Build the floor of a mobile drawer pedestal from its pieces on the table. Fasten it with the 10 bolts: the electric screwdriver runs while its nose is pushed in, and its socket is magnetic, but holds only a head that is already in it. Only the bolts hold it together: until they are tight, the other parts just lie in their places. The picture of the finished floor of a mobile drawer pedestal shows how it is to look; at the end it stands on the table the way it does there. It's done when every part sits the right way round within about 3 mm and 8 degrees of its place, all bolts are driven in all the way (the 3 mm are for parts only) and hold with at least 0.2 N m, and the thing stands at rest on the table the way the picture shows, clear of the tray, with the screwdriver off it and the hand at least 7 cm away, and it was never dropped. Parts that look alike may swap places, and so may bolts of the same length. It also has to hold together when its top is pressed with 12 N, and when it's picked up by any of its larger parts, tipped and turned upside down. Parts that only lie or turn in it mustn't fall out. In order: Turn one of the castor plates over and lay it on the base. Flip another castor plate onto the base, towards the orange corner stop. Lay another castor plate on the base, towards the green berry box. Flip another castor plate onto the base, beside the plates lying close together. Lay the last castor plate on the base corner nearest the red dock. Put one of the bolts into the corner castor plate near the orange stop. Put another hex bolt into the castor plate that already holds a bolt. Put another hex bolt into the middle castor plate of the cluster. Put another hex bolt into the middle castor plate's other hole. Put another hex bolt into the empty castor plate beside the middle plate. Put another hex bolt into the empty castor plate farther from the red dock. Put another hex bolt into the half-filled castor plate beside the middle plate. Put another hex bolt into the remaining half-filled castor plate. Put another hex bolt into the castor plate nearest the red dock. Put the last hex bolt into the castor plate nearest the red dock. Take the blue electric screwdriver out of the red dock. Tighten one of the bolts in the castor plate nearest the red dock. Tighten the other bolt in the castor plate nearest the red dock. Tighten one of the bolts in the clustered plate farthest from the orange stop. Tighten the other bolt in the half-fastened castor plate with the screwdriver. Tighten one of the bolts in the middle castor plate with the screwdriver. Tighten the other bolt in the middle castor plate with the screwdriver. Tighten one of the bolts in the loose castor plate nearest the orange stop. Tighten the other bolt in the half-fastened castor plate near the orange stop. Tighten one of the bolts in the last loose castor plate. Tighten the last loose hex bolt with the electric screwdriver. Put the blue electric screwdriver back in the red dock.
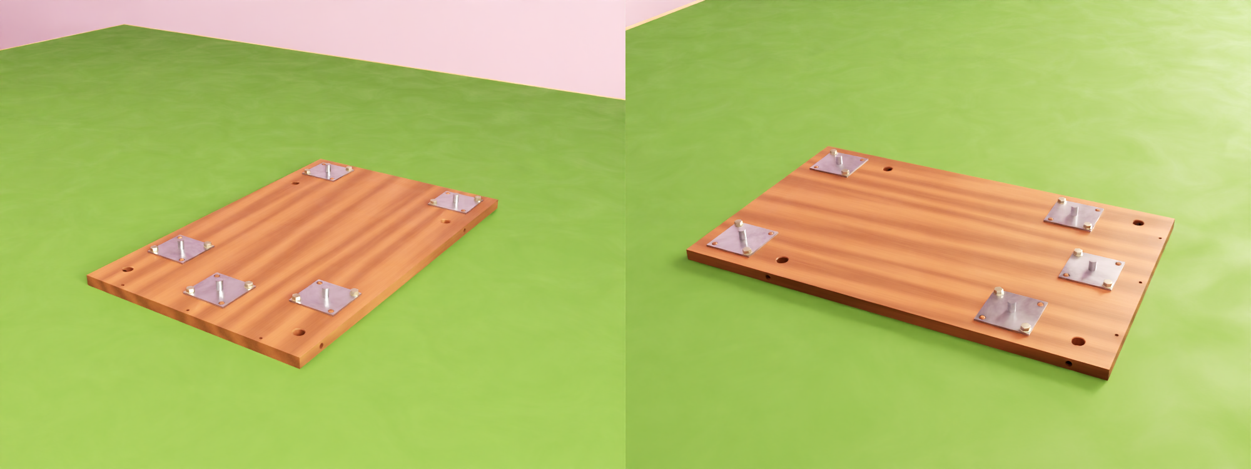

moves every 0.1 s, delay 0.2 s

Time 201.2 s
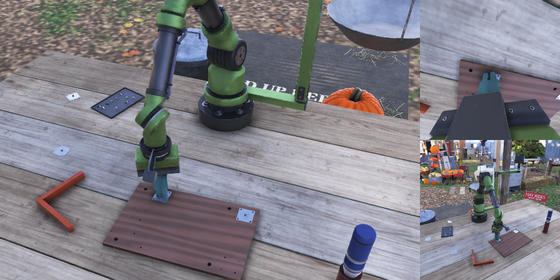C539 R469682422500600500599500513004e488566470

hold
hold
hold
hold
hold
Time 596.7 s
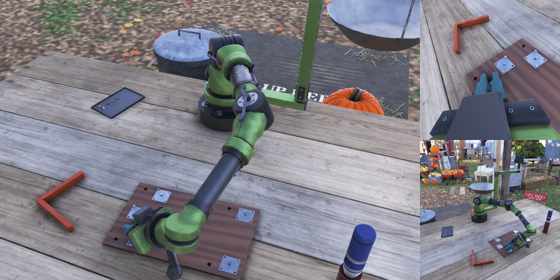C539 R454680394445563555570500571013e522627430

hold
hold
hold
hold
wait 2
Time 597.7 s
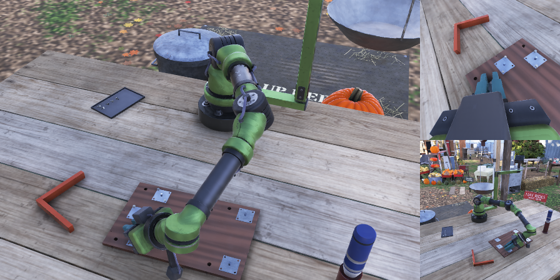C539 R454680394445563555570500571013e522627430

hold
hold
hold
hold
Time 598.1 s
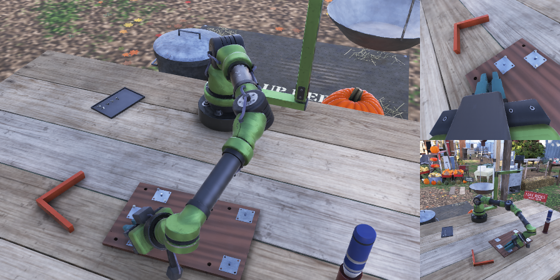C539 R454680394445563555570500571013e522627430

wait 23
R500496500
R500490501499501500506
R496485511497506498500
R492485523495513496500
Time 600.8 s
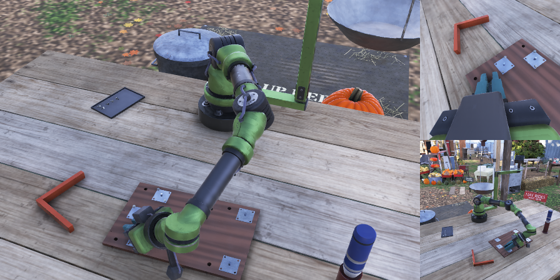C539 R454679394445563555570500571013e522627430

R487490535492520494500
R484496542490525493500
R483499545488527493500
R484500545488528494500e486481503
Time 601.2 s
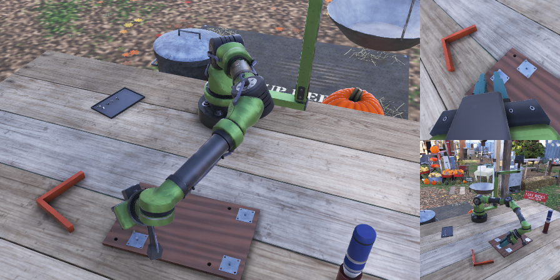C539 R450674406462571559584501554019e522619431

R485500545487527496500
R486501544487527498500
R487500543487526499500
R486498543488525500500
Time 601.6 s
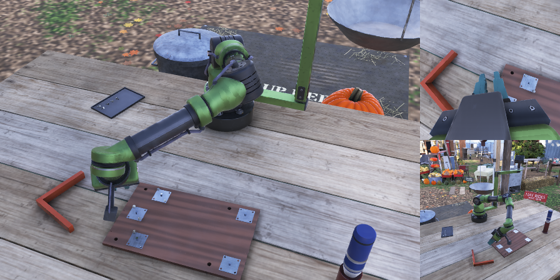C539 R444674425491584553599500517019e516610432

R486499543488525501500
R486501544487525502500
R486501544488525504500
R486499543489525505500
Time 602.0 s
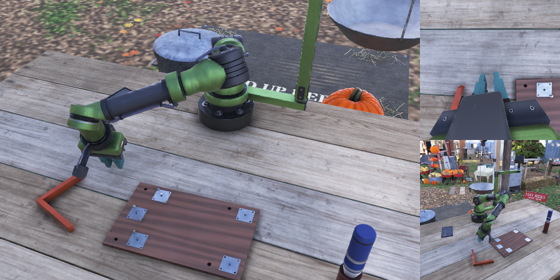C539 R438674443508593537598500479019e509602434

R486500544489525506500
R486501546489525507500e478496505
R487501546490525508500
R487499546491525509500
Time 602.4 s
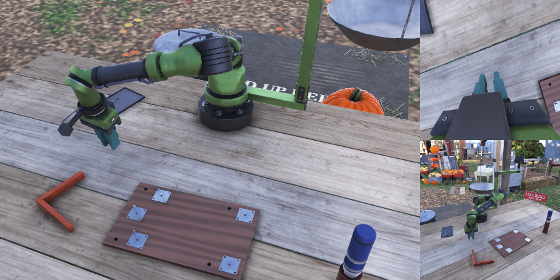C539 R432674462510598516583500444019e501597437

R487499545492526510500
R487499545493526510500
R486500545494526511500
R484501546494526512500
